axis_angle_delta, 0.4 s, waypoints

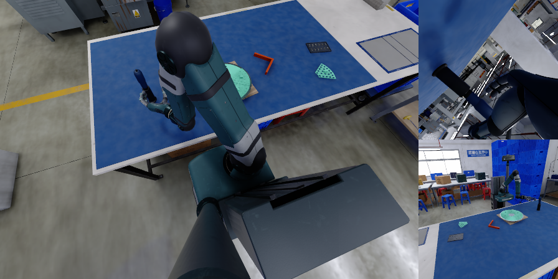R 503 257 136, 100 -5 -1, 5 100 0, 72, tips 15 4 124, 21 90 126, 4 90 125. Base. Camera -7 155 676, 34 -12 -93, -33 -95 0

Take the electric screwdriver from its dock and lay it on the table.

position: -0.7 3.9 -1.4; rotation: 0.01 0.00 1.00 3.9; gripper: 7.2; thumb: 0.0 0.0 0.0; index: 0.0 0.0 0.0; middle: 0.0 0.0 0.0
base: 0.0 0.0 0.0
